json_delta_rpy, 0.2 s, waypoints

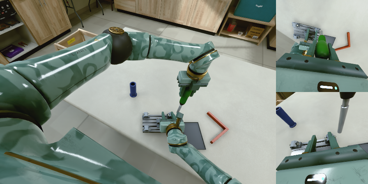R 488 78 61, 77 44 -46, 50 -86 1, 39. L 527 35 230, 1 0 -100, 50 -86 1, 36. Base. Camera 98 38 718, 53 31 -79, 50 -87 0

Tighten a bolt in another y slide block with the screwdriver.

{"right": {"position": {"x": -0.8, "y": -0.9, "z": -3.0}, "rotation": {"roll": 0.0, "pitch": 0.3, "yaw": -0.1}}, "left": {"position": {"x": -0.2, "y": -0.1, "z": 0.4}, "rotation": {"roll": -0.3, "pitch": 0.2, "yaw": -0.2}, "grip": 0.24}, "base": {"forward": -0.3, "left": 0.6, "turn_left": 0.0}}
